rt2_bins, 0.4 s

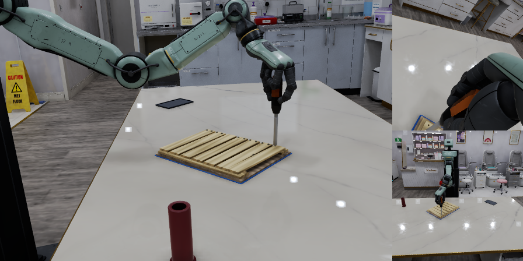R 839 110 175, 0 1 -100, 86 -51 -1, 19, tips 21 38 148, 31 74 149, 9 78 149, -13 51 67. Base. Camera 870 -999 445, -23 92 -32, 97 22 -5

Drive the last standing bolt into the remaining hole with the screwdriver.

0 127 128 131 128 128 128 246 128 128 128 128 128 128 128 128 128 128 128 128 128 128 128
